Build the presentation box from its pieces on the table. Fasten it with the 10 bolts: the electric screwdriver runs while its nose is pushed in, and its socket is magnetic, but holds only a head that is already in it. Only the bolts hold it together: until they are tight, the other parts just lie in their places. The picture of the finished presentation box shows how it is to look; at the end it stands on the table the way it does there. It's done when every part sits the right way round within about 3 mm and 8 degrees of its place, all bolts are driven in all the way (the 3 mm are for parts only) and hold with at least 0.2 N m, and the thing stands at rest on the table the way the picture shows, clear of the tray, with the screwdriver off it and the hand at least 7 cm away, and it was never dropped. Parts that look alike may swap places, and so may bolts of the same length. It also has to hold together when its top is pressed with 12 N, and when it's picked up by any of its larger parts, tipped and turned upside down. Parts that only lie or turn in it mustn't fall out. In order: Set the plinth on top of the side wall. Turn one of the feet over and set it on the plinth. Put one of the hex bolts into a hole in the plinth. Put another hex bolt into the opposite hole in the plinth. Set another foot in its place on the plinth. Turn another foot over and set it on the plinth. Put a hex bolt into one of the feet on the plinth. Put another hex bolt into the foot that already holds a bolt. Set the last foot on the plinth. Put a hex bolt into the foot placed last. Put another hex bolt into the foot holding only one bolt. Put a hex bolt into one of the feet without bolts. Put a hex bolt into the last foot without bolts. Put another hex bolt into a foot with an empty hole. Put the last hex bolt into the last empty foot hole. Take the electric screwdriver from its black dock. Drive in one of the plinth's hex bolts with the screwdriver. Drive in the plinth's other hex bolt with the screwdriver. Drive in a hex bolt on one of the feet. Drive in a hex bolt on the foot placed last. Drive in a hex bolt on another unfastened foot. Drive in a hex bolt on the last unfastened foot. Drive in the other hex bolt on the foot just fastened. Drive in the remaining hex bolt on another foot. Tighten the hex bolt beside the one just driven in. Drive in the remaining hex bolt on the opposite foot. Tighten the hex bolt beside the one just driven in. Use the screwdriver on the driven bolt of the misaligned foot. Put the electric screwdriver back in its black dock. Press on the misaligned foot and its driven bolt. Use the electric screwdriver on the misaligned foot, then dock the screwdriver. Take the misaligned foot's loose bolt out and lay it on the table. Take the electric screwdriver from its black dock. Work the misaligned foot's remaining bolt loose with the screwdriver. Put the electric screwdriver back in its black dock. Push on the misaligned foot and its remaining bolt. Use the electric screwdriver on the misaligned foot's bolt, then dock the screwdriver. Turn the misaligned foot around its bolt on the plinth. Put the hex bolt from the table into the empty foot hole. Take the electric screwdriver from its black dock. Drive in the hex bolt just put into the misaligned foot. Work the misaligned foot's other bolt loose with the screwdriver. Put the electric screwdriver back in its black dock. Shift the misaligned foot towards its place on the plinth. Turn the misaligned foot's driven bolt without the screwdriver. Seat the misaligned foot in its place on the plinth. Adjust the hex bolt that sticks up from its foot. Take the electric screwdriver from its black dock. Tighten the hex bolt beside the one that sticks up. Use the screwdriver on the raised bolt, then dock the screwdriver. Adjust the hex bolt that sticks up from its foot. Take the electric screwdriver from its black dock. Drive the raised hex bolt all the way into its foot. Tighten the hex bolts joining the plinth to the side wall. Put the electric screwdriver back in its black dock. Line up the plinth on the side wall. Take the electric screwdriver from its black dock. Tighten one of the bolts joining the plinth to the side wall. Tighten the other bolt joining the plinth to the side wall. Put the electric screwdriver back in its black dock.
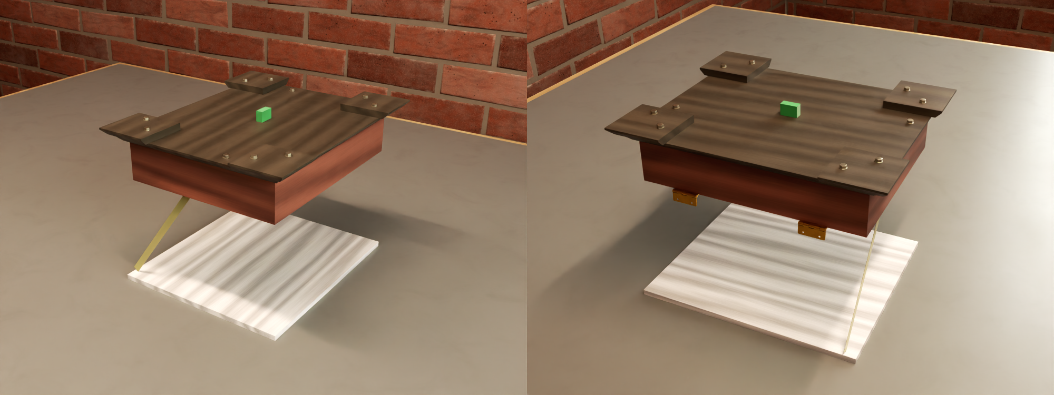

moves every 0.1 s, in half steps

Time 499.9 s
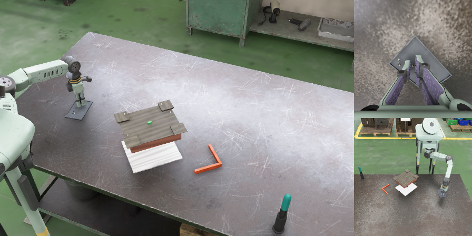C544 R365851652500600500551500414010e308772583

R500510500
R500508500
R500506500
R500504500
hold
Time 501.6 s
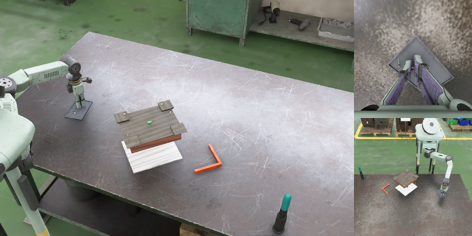C544 R364853652500600500552500415006e308773583

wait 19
R502502500
R500494500
R502484500
R511468496497502496500
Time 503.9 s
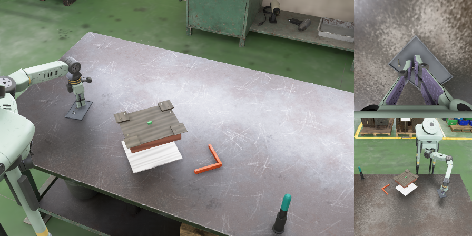C544 R365852652500600500552500415006e308772583

R525456490497504492500
R543448480496506487500
R560446471493508481500
R577446464489510473500
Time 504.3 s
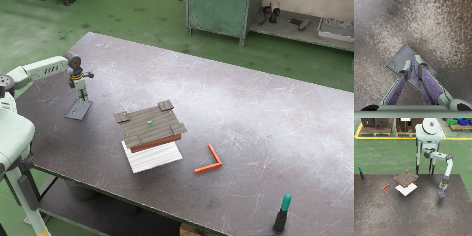C544 R373842648509600497548493413006e308770583

R591448460489512469500
R594454459490514467500
R594454459490514467500
R596450459490512465500
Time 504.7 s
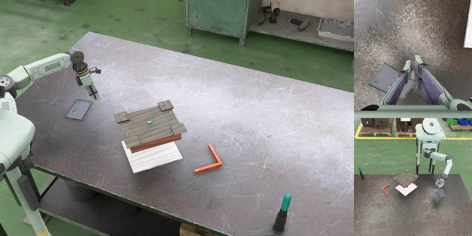C544 R392831640530595488537477410006e309772583

R594450459492512467500
R594450457492512467500e509514507
R592448458492510465500
R594448457494510465500
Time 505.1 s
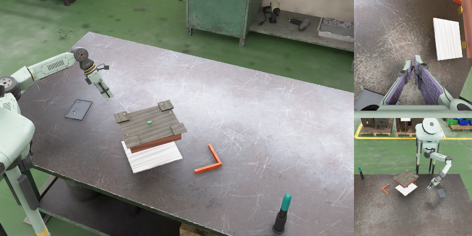C544 R411820631550584479522464409006e312775585

R593450460496510464500
R594450457496510464500
R592450458494510465500
R593450460496510464500
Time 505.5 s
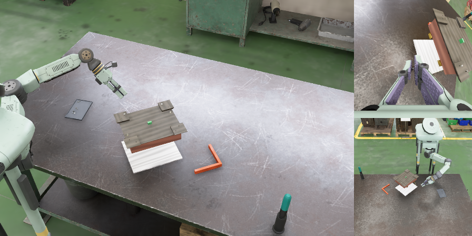C544 R430810622567569472506458410006e316781587

R594448459496508464500
R593452460498506464500
R592458458498506464500
R594468457498506462500
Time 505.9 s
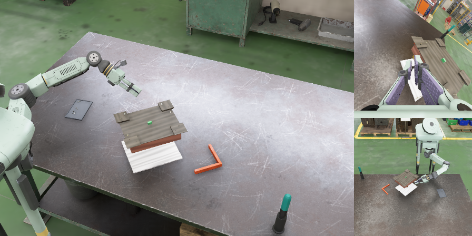C544 R449800613580550467490456411006e324789590

R594478457498506464500
R598488457498504464500
R598496455498504466500
R590506458499502468500
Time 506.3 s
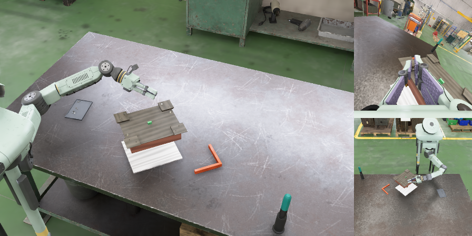C544 R469797604588528463476459412006e335801590

R575512467499500472500
R553516477501500480500
R534518486500500488500
R515514493
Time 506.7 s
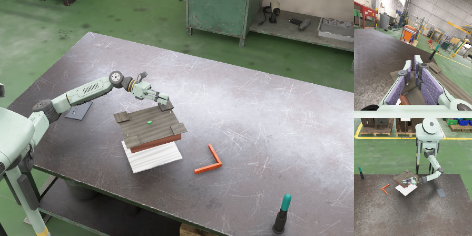C544 R481799598591515462470463412006e344811589

R506510497500500498500
R500506498
hold
hold
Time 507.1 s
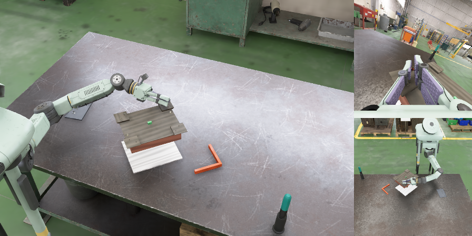C544 R482801598591514462469463412006e344813588

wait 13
R500502500
R500506500
R500508500
R500508500498500500500e496500501
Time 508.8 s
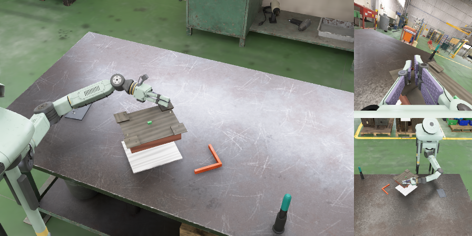C544 R482802598591514462469463412006e344813588

R500506502
R500506502
hold
R500506498
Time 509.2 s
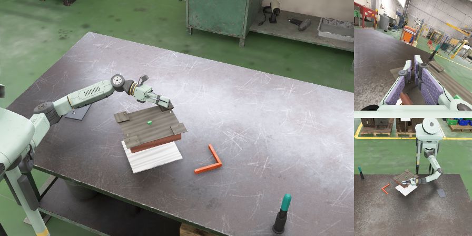C544 R482803598591514462469462413006e344813588

hold
hold
hold
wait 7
R500502500
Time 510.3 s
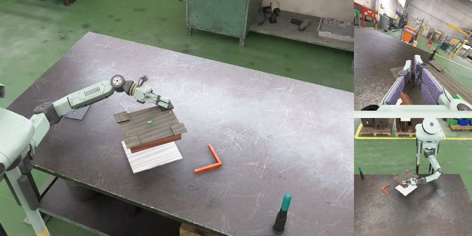C544 R482803598591514462469462413006e344814588

hold
R500504500
hold
R500502500
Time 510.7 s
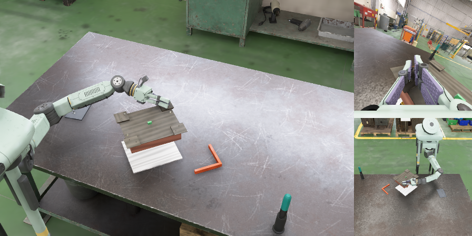C544 R482804598591514462469462413006e344814588

hold
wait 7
R500500500500500500505
hold
hold
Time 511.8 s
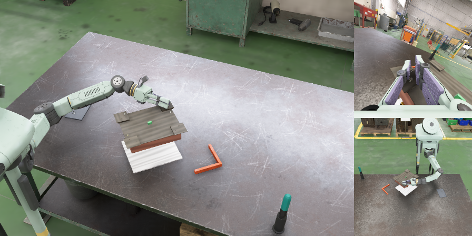C544 R482804598591514462469462413011e344814588

hold
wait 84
R500496500
R498488500
R489478504497498505500
